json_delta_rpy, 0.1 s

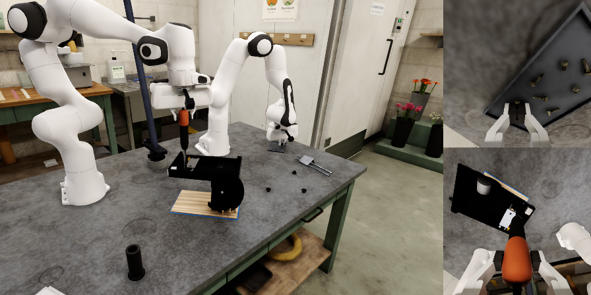R 400 -83 382, 0 0 -100, -34 -94 0, 34. L 244 723 15, 0 0 -100, -37 -93 0, 1. Camera 1133 -550 649, -69 60 -41, 65 76 2

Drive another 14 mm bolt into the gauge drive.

{"right": {"position": {"x": -0.3, "y": 0.2, "z": -1.6}, "grip": 0.00}, "left": {"grip": 0.00}}
